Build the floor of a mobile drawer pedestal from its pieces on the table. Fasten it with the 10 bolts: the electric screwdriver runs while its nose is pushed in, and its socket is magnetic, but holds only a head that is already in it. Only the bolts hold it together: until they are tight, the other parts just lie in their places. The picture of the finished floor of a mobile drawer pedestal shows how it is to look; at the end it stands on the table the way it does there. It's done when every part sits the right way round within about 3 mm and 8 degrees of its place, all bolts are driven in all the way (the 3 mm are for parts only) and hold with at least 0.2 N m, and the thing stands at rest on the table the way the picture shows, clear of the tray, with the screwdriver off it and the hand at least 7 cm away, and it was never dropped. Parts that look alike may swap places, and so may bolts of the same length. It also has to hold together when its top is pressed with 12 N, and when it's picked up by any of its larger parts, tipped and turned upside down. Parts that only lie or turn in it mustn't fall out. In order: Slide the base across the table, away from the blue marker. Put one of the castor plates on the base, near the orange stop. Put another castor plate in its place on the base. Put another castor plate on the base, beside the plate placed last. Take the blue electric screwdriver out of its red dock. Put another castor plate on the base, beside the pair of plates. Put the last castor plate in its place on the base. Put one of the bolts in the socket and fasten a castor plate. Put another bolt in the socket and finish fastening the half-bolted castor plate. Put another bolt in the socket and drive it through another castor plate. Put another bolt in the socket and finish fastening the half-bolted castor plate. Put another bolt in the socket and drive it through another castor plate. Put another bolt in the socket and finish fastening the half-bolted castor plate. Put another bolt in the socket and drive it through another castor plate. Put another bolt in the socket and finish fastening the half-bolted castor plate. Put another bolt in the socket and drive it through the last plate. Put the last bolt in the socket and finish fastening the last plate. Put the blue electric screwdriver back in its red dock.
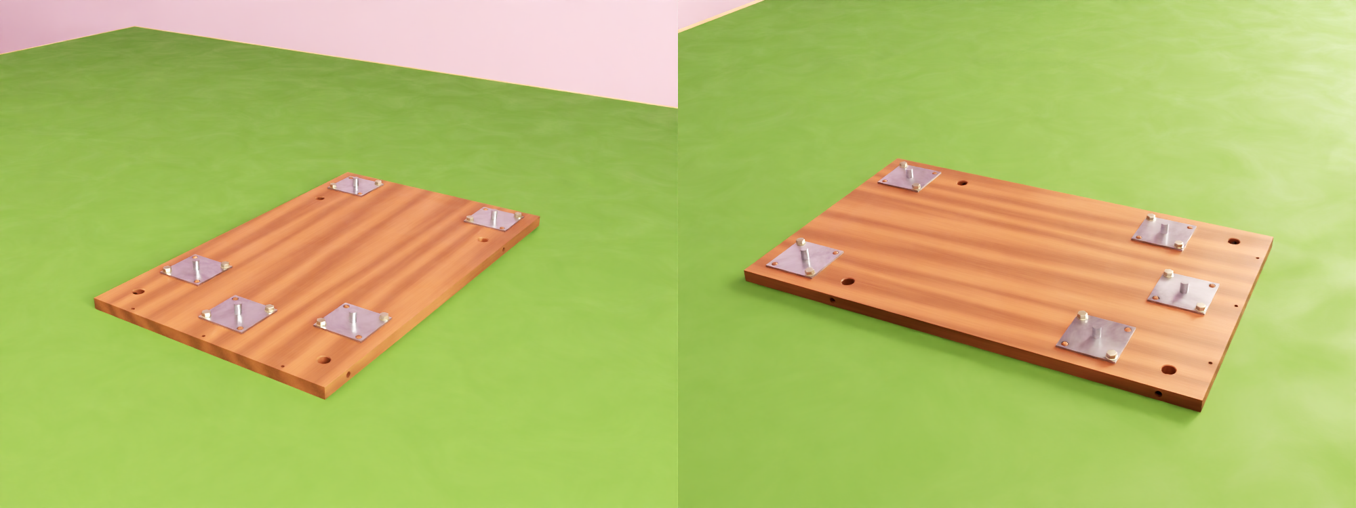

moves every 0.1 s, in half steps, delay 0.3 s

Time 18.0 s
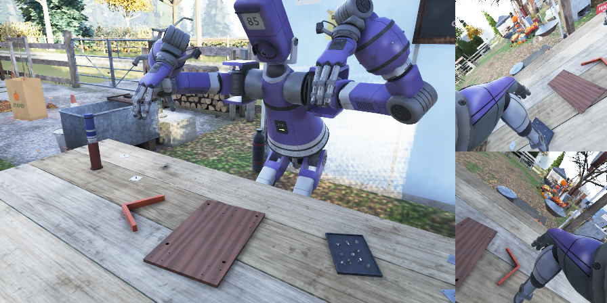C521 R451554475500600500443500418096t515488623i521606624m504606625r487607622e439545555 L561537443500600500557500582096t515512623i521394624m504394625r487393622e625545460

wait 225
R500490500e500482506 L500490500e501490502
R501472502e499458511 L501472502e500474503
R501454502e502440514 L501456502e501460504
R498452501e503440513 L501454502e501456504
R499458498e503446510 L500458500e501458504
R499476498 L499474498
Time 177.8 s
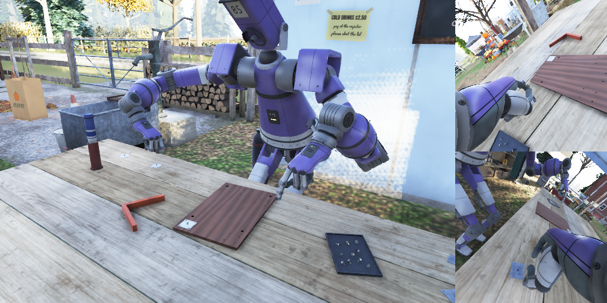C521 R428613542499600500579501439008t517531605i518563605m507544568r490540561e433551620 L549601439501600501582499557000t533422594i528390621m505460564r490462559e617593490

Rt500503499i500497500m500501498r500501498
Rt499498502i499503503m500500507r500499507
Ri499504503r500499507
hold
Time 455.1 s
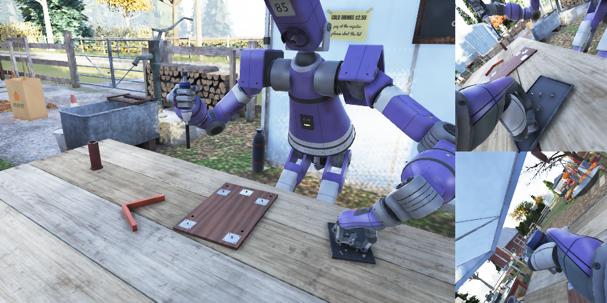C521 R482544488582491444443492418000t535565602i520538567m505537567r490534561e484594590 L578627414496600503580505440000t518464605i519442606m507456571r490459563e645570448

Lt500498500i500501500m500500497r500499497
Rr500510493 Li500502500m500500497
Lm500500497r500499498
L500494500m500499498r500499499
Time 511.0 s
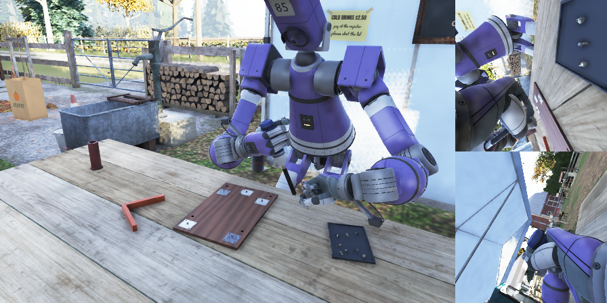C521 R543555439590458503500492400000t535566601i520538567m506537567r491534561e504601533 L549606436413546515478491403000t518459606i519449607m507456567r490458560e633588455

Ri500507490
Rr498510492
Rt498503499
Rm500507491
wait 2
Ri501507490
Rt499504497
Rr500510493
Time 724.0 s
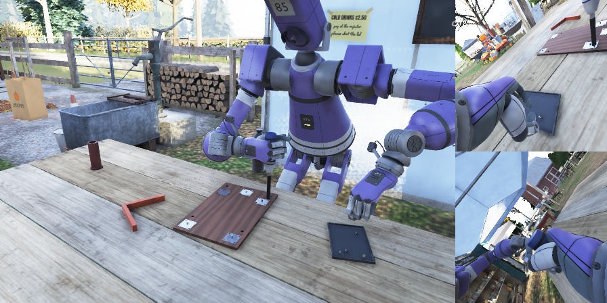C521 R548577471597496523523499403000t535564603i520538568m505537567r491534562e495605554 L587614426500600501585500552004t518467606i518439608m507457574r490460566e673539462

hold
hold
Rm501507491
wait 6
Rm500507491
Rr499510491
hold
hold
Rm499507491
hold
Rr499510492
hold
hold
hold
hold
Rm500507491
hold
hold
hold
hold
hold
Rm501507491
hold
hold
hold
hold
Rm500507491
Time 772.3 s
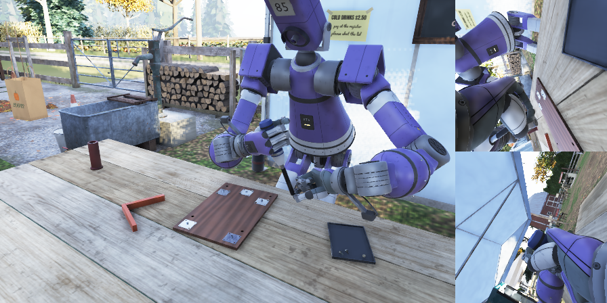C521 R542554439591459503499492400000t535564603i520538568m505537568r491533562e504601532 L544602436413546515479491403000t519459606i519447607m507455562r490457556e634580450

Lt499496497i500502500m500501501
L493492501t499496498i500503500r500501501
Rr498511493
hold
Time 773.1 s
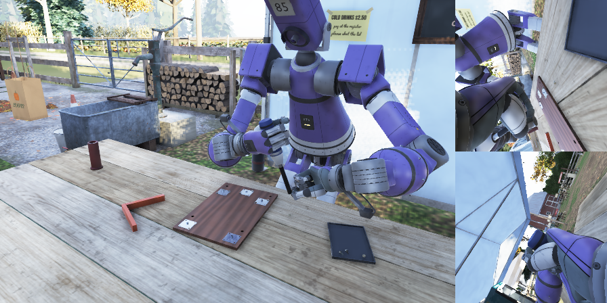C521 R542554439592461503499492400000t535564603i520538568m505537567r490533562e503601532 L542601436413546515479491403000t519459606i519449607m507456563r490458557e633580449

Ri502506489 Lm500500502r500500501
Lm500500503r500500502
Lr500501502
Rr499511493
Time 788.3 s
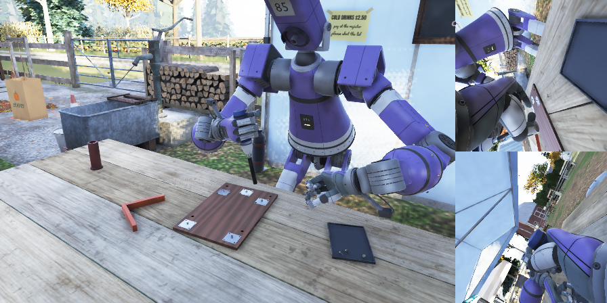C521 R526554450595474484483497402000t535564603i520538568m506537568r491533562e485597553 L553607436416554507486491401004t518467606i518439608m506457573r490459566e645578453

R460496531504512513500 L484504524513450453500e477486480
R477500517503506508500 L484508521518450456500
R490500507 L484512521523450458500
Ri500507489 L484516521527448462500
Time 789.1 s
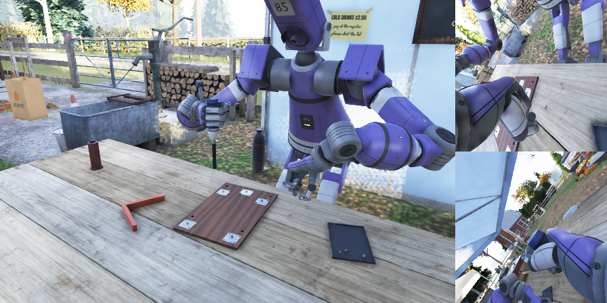C521 R506553465592496462461499408000t535564603i520538568m505537567r491534562e472585575 L549610445477596482548495413005t518468606i518439608m506457574r490459566e638573447

L496510510516474490500
L497506506508486494500
hold
Rm501507491 L500502500500498500500
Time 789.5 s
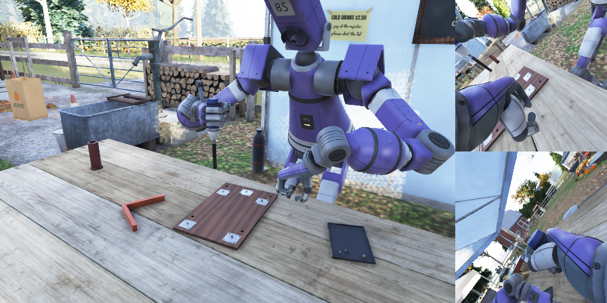C521 R506553465592496461461499408000t535564603i520538568m505537568r491534562e472585575 L547614449498600496574499433005t518468606i518439608m506457574r490459566e635576447

Ri501507489
hold
hold
hold
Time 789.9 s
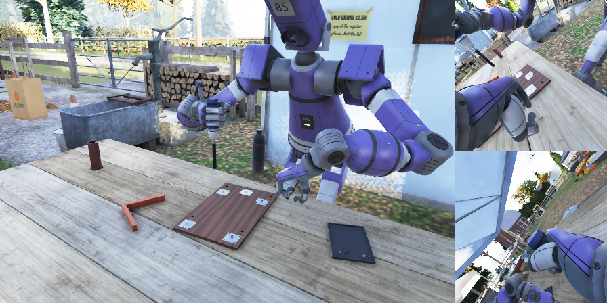C521 R506553465592496461461499408000t535564603i520538568m505537568r491534562e472585575 L547614449501600500578500438005t518468606i518439608m506457574r490459566e634576447

hold
hold
Rm500507491
hold
hold
hold
Ri502507490
hold
hold
Rm499507491
hold
Ri501507489
hold
hold
hold
Rr500510492
Ri500507489m500507491
hold
hold
hold
hold
hold
Rr499510492
Rm501507491
hold
hold
hold
Ri501507489
hold
hold
Rm500507491
hold
hold
hold
Rm499507491
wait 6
Rm500507491
hold
hold
Ri502507490
hold
Rm501507491
Rr499510491
L500502500
Ri501507489 L500508500501498501500
L499522501503494503500
Rm500507491 L499534501504492504500
L499542501503490506500
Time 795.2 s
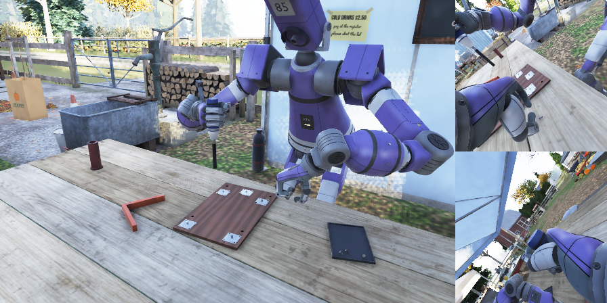C521 R506553465592496461461499408000t535564603i521538568m506537567r491533562e472585575 L547615449500600500578500438005t518468606i518439608m506457574r490459566e635576448

Ri500507490 L500540500503492506500
Rr498511492 L501534501
Rm499507491 L500526500501498501500
L500516500
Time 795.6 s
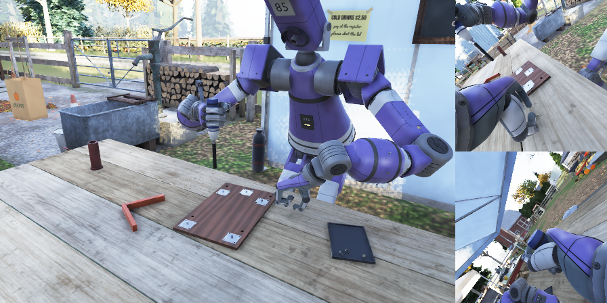C521 R506553465592496461461499408000t535564603i520538568m506537567r491533562e472585575 L546622450497600503582504443005t518468606i518439608m506457574r490459566e636579450

L500510500
L500506500
Rr500510492
hold
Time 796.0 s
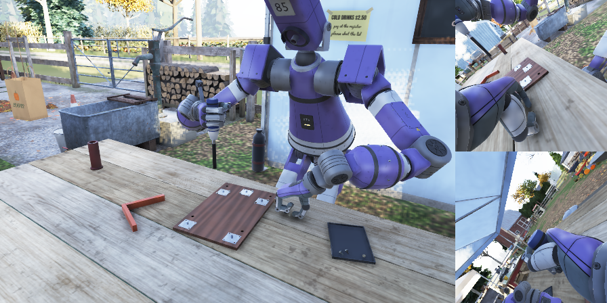C521 R506553465592496461461499408000t535564603i520538568m505537568r490533562e472585575 L546627450496600503583505444005t518468606i518439608m506457574r490459566e637581452

hold
hold
Ri501507489m501507491 Lt499499500
hold
hold
L500502500
L500504500
Lt500500501
L500504500t500501501
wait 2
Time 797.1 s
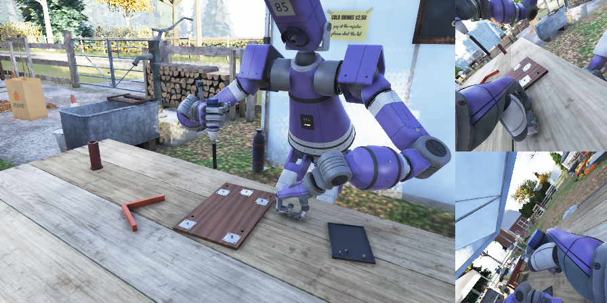C521 R506553465592496461461499408000t535564603i520538568m506537568r491533562e472585575 L546628450496600503583505444004t517466606i518439608m506457574r490459566e637581452

Rm500507491
Lt500502502
Lt500500501
Lt500498500i500503499m500500499r500500499
Ri502507489 L501506501t501496499i501504499m500500497r500500497
hold
Rm499507491 L499504501m500500497r500500497
L499502501i500502499m500500497r500500497
Lt500499500m500500497
L501504501t500499500m500500497r500500497
Ri501507489 Lt500498500i500501500m500500497r500499497
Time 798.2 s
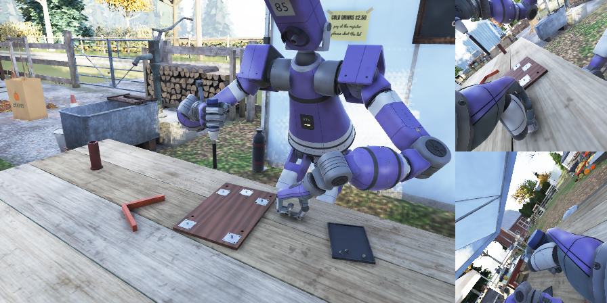C521 R506553465592496461461499408000t535564603i521538568m506537568r491533562e472585575 L546628450496600503583505444000t518463604i519443606m506457571r490459563e637582452

L500504500m500500497
Lr500499498
Rm500507491 Li500501500m500499498r500499499
Ri500507490 Lr500499499
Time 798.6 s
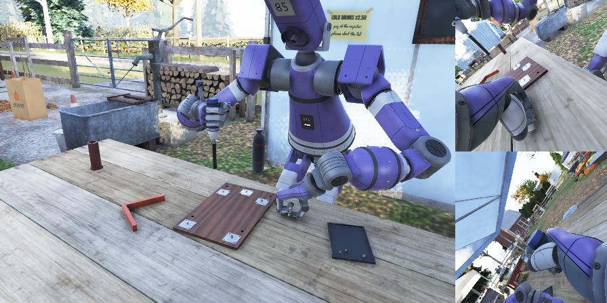C521 R506553465592496461461499408000t535564603i521538568m505537568r491533562e472585575 L546628450496600503583505444000t518462604i519444606m507457568r490459560e637582452

hold
Li500501501
Lt500499501
hold
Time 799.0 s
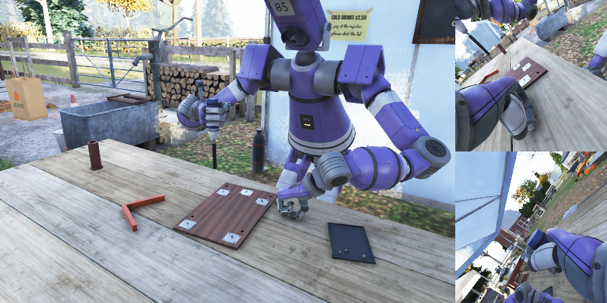C521 R506553465592496461461499408000t535564603i520538568m505537568r491533562e472585575 L546628450496600503583505444000t518460604i519445605m507456565r490458557e637582452

Li500501500
Rm501507491 Lt500499500
Li500502500
hold
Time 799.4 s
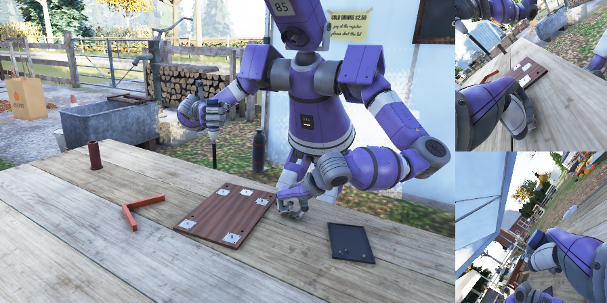C521 R506553465592496461461499408000t535564603i520538568m505537568r491533562e472585575 L546628450496600503583506444000t518460604i519445606m507456564r490457557e637582452

Ri501507489 Lr500500501
Lt500499500
Le492536525
hold
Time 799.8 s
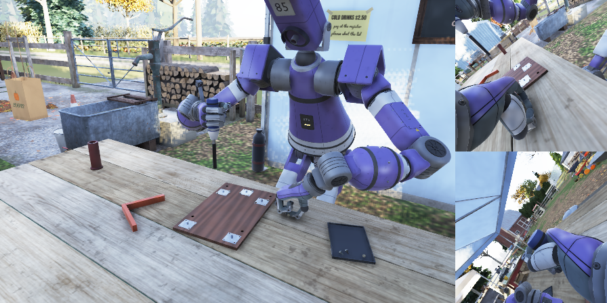C521 R506553465592496461461499408000t535564603i520538568m506537568r491533562e472585575 L546628450496600503583506444000t518460604i519446606m507456564r490457557e637582452

hold
Rm500507491
hold
hold
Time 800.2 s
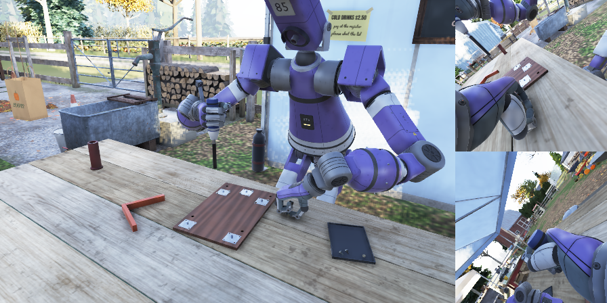C521 R506553465592496461461499408000t535564603i520538568m506537568r491533562e472585575 L546628450495600504583506444000t518460604i519446606m507456564r490457558e636586455

hold
Rm499507491
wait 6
Rm500507491
Ri502507489
R501498499
R503500497
R507500496500498500500 L501500499
R513500490499494496500m501507491 L501492499
R520498483497492494500 L500482500t500498500
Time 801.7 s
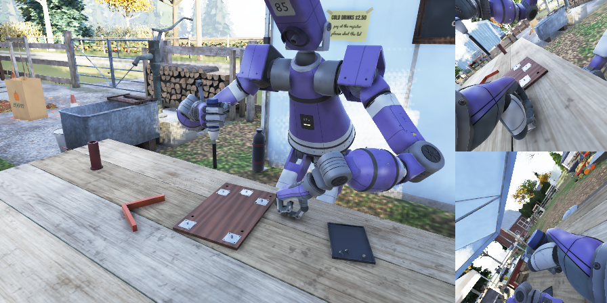C521 R506553465592496461461499408000t535564603i520538568m505537568r491533562e472585575 L546628450496600503583506444000t518460604i519446606m507456564r490457558e636586455

R528500477496488490500i501507489 L500472500499502501500i500502499
R535500473494486489500 L503466497497508506500r500500499
R538500470496486487500 L504466493497516511500t500498499i500503499
R540500469496486487500i500507490 L506466489496528518500
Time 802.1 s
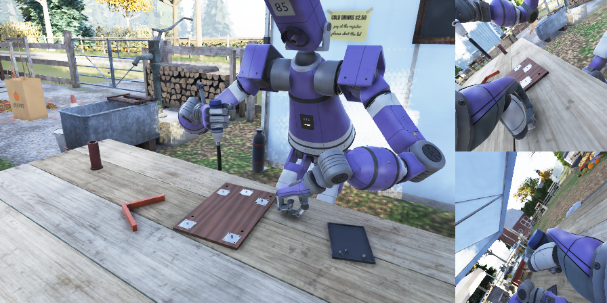C521 R509553463594492466465499406000t535564603i521538568m506537568r491533562e474588572 L546626450496600503583505444000t518459605i519446607m507456564r490457558e636586455

R540500472494484486500m500507491 L508468486493540527500
R540500472494484486500 L511468483490550533500t500497499
R538500470493484487500 L513468479487554535500
R540500469494484489500m499507490r499511492 L513470479483554537500
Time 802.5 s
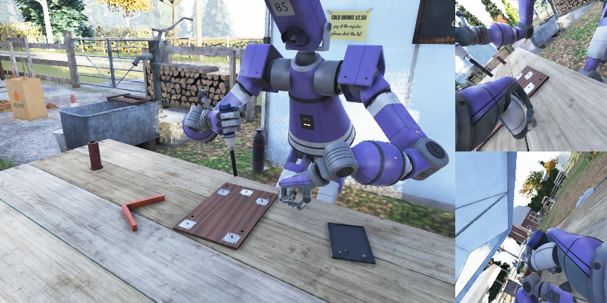C521 R516553458595482475474498403000t535564603i520538568m506537568r491533562e479594561 L547619448488599502575510435000t518459605i519446607m507456564r490457557e637583453

R540500469496484487500 L513474479480554540500i501503498
R541498470494486486500 L514478477479554541500
R540498472493486487500 L514486477479550544500
R538498473496486490500 L511492477479546547500
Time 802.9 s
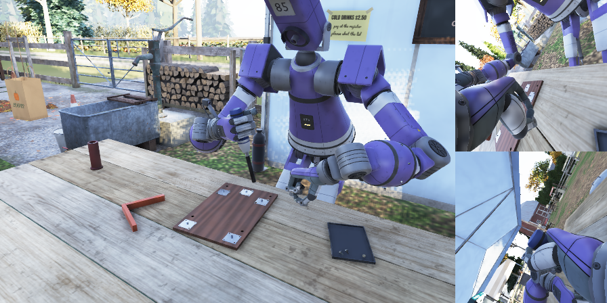C521 R525552451595470489487495401000t535564603i520538568m505537567r491534562e488598550 L549612444461592502537517409000t518459606i519446607m507456564r490457557e637582452

R537500474497488492500i501507489 L513498476477540551500
R534504477497494494500 L511500477480534551500
R532506479499496496500m500507491 L506502480482528550500
R530508482 L497504483486520542500
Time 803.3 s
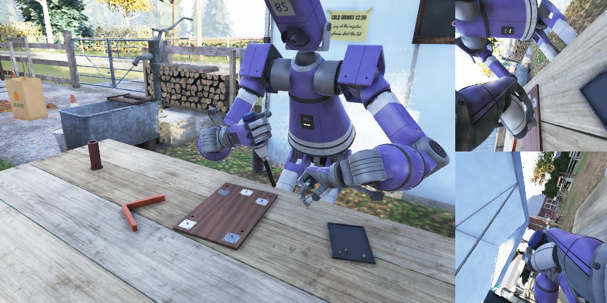C521 R533552445592461500497492400000t535564603i520538568m505537567r491534562e496601540 L550608439435575507499509400000t518459606i519446607m507456564r490457557e636582452

R527508484 L487504490492514531500
R521506487 L483502497496508518500
R518504490e504498493 L482498501497504508500
R513504493m501507491 L484498501
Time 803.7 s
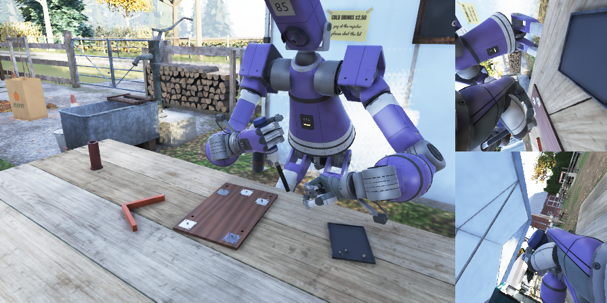C521 R540553441591458503500492400000t535564603i520538568m505537568r491534562e502601535 L550608435415551514480494402000t518459606i519446607m507456564r490457557e636585454

R507502496
L496500501
hold
hold
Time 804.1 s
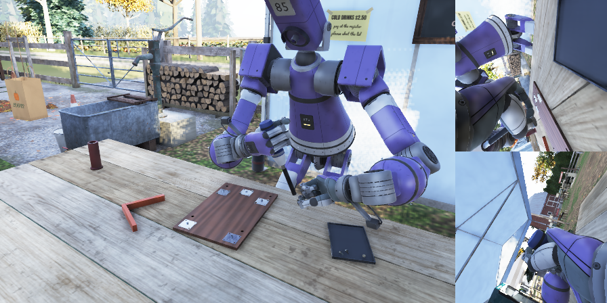C521 R543555439591458503500492400000t535564603i520538568m506537568r491534562e504601533 L547607436413546516478491403000t518459606i519446607m507456564r490457557e633587454

hold
hold
Rm500507491
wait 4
Ri502507489
Rm499507491r498510492 Lt501497499
hold
hold
hold
